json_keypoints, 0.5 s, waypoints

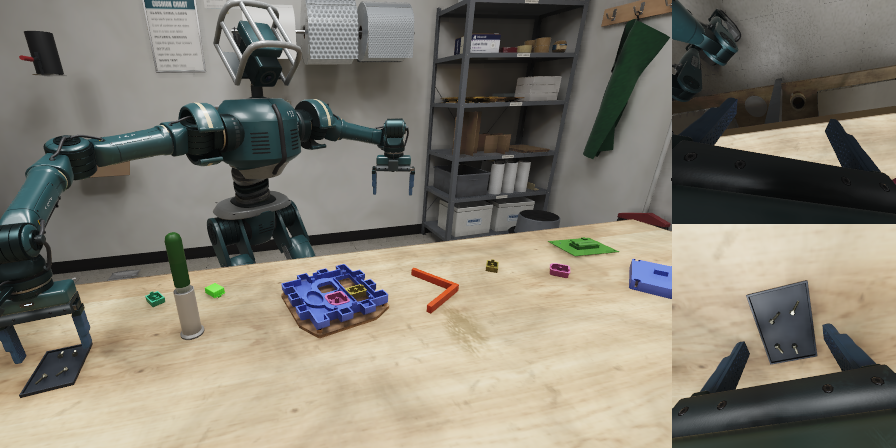R 358 -661 49, 0 0 -100, -37 -93 0, 92. L 371 290 157, 0 0 -100, 79 61 0, 110. Base. Camera 1083 -605 466, -70 62 -35, 67 74 -2
{"right": {"points": [358.3, -662.0, 169.2, 379.1, -609.6, 49.4, 337.7, -713.4, 49.0]}, "left": {"points": [371.2, 290.0, 277.2, 422.3, 330.4, 157.3, 319.8, 250.5, 157.1]}, "base": [0.0, 0.0, 0.000]}

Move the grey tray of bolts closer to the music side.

{"right": {"points": [357.7, -663.1, 133.2, 377.8, -611.8, 12.8, 335.4, -715.3, 13.6]}, "base": [-0.1, -0.1, 0.000]}
